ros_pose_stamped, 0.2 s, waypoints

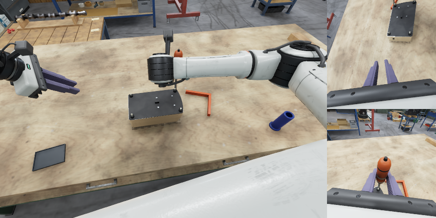R 585 -208 971, 66 -45 -60, -56 -83 0, 32. L 589 191 968, 33 -42 -84, -94 -22 -26, 22. Base. Head -16 55. Camera 139 -20 1358, 56 -16 -81, -28 -96 0
right_pose: {position: {x: 0.5850, y: -0.2085, z: 0.9706}, orientation: {x: 0.854, y: -0.263, z: 0.430, w: 0.132}}
right_gripper: {position: 0.0316}
left_pose: {position: {x: 0.5886, y: 0.1913, z: 0.9677}, orientation: {x: 0.731, y: -0.622, z: 0.275, w: 0.054}}
left_gripper: {position: 0.0221}
base: {forward: 0.0000, left: 0.0000, turn_left: 0.000}
head: {pan: -0.280, tilt: 0.953}

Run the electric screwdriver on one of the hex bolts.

right_pose: {position: {x: 0.5843, y: -0.2070, z: 0.9650}, orientation: {x: 0.857, y: -0.264, z: 0.424, w: 0.131}}
right_gripper: {position: 0.0000}
left_pose: {position: {x: 0.5895, y: 0.1913, z: 0.9664}, orientation: {x: 0.730, y: -0.624, z: 0.275, w: 0.053}}
base: {forward: 0.0001, left: 0.0001, turn_left: 0.000}
head: {pan: -0.279, tilt: 0.953}
